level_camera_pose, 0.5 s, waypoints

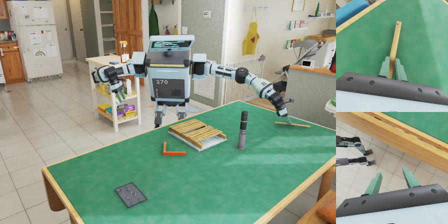R -332 622 1793, 35 93 -9, -20 -2 -98, 57. L 864 770 1709, 55 82 -17, -30 1 -95, 14. Base. Camera 804, 0 37 93, 100 0 0
R417656698535593491480498402057 L716693677555582483470501405014 B500500500

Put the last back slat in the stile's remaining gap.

R431656694551586497513489401047 L704678678544589485477495403000
